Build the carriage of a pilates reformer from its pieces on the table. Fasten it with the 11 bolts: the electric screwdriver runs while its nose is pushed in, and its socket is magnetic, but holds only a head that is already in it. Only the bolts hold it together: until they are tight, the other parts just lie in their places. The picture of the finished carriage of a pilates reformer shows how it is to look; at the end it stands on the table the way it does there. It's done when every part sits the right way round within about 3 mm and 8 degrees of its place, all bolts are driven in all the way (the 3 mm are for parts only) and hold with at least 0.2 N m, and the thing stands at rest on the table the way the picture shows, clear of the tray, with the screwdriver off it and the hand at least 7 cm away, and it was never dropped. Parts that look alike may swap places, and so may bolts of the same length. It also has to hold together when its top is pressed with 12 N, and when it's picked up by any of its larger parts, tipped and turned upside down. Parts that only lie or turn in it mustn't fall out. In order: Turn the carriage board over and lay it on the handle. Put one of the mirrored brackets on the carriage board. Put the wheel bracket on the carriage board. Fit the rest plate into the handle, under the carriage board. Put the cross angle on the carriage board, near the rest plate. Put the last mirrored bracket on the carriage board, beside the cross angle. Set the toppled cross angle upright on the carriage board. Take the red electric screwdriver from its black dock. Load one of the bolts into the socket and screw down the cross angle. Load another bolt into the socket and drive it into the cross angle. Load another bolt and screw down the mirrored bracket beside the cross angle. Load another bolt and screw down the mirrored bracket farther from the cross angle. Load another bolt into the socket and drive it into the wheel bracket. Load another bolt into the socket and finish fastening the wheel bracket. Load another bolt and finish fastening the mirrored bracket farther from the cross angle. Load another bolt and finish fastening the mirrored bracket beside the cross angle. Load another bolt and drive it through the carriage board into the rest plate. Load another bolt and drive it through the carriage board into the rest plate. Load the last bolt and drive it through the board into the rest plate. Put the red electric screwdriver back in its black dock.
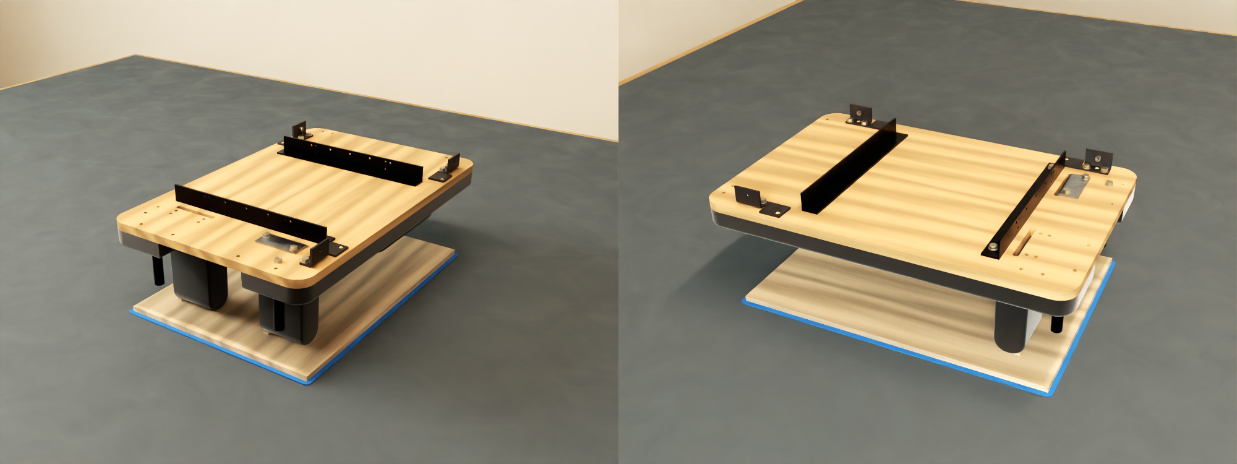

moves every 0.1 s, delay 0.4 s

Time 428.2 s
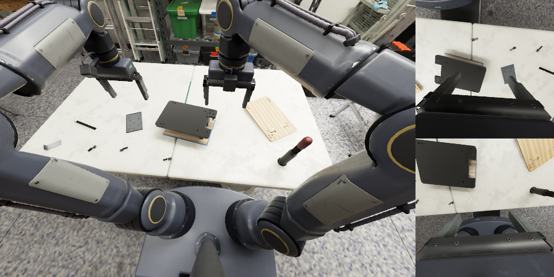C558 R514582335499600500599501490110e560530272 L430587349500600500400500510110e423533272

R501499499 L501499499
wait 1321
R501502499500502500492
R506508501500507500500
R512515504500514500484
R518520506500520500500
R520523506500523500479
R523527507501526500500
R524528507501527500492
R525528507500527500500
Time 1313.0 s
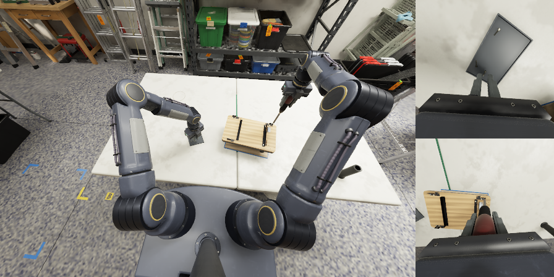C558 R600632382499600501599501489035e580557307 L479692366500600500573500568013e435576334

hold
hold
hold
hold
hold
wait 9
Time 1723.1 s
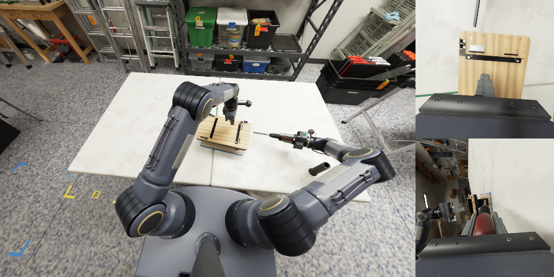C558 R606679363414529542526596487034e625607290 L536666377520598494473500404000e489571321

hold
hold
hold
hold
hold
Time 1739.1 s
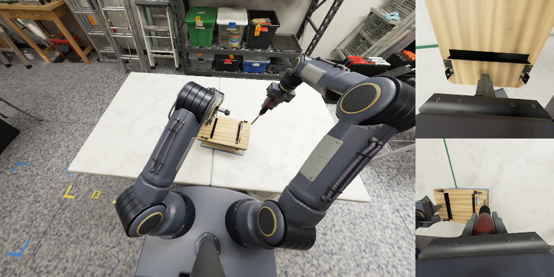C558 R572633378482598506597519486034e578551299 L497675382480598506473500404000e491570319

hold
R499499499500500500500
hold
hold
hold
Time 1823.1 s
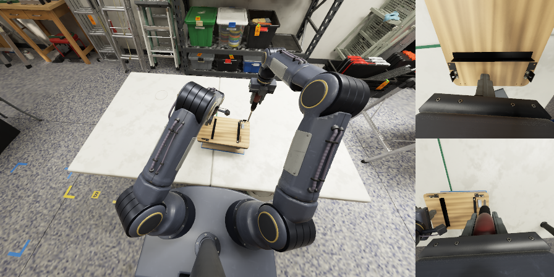C558 R563631381500600501599500490034e567553304 L498673378480598506473501404000e493567314

hold
hold
hold
hold
hold
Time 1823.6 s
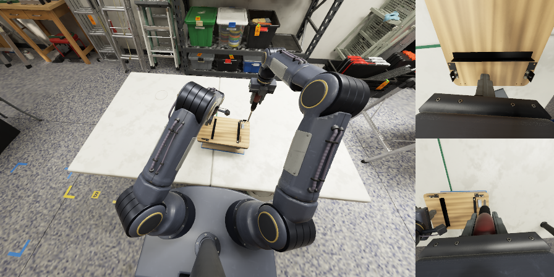C558 R563631381500600501599500490034e567553304 L498673378480598506473501404000e493567314

hold
hold
hold
hold
hold
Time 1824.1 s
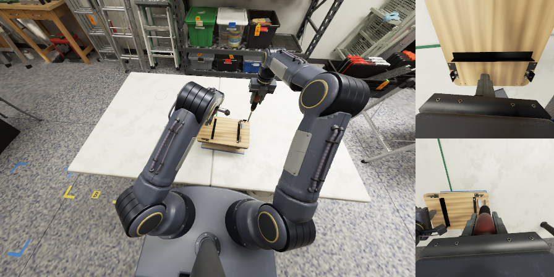C558 R563631381500600501599500490034e567553304 L498673378480598506473501404000e493567314

hold
hold
hold
hold
hold
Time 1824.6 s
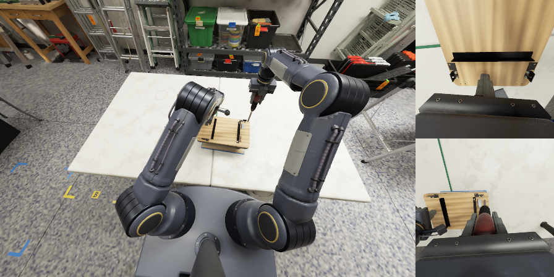C558 R563631381500600501599500490034e567553304 L498673378480598506473501404000e493567314

hold
hold
hold
hold
hold
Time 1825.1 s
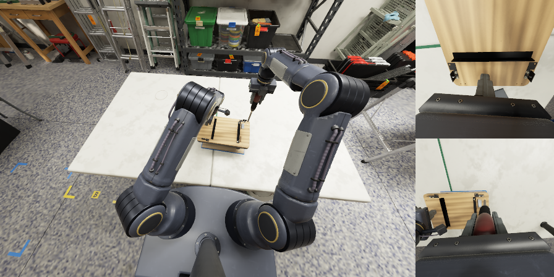C558 R563631381500600501599500490034e567553304 L498673378480598506473501404000e493567314

hold
hold
hold
hold
hold
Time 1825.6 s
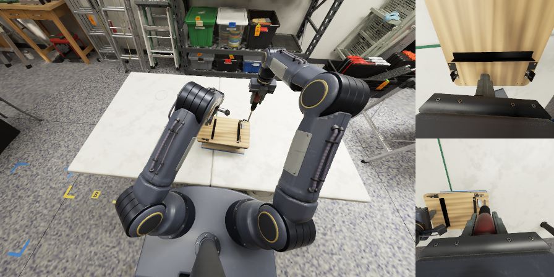C558 R563631381500600501599500490034e567553304 L498673378480598506473501404000e493567314

hold
hold
hold
hold
hold
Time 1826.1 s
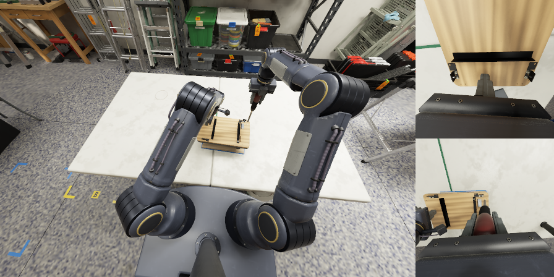C558 R563631381500600501599500490034e567553304 L498673378480598506473501404000e493567314

hold
hold
hold
hold
hold
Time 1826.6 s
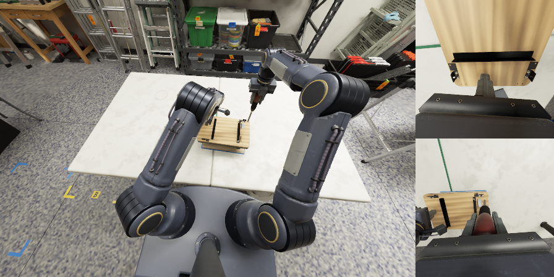C558 R563631381500600501599500490034e567553304 L498673378480598506473501404000e493567314

hold
hold
hold
hold
hold
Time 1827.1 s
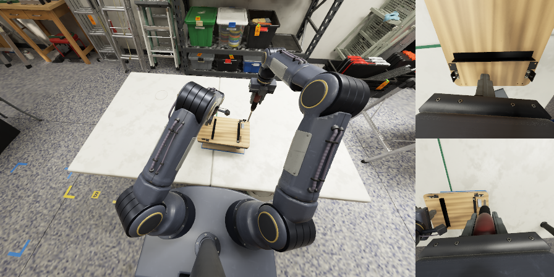C558 R563631381500600501599500490034e567553304 L498673378480598506473501404000e493567314

hold
hold
hold
hold
hold
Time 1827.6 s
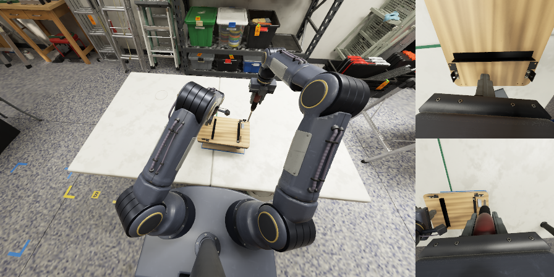C558 R563631381500600501599500490034e567553304 L498673378480598506473501404000e493567314

hold
hold
hold
hold
hold
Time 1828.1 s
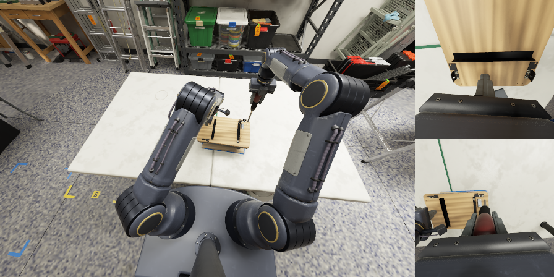C558 R563631381500600501599500490034e567553304 L498673378480598506473501404000e493567314

hold
hold
hold
hold
hold
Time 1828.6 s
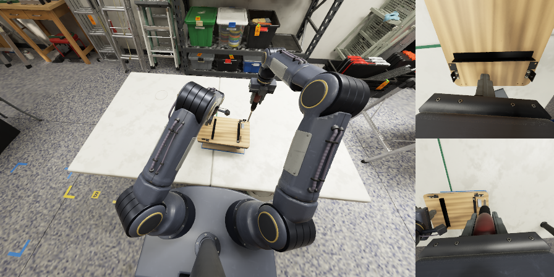C558 R563631381500600501599500490034e567553304 L498673378480598506473501404000e493567314

hold
hold
hold
hold
hold
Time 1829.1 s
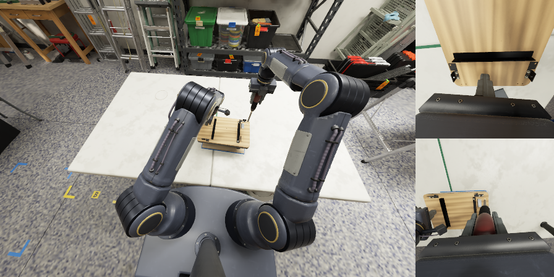C558 R563631381500600501599500490034e567553304 L498673378480598506473501404000e493567314

hold
hold
hold
hold
hold
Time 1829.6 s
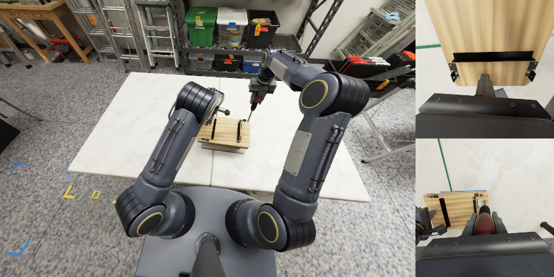C558 R563631381500600501599500490034e567553304 L498673378480598506473501404000e493567314

hold
hold
hold
hold
hold
